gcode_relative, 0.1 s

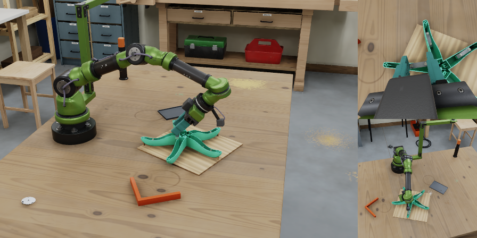R 431 -55 113, -67 1 -74, -11 99 11, 38. Camera 788 -1380 809, -23 87 -44, 97 25 -1

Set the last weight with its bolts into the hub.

G91 G1 X1.9 Y-12.0 Z-9.2 A0.4 B-0.1 C-4.0 S34.4
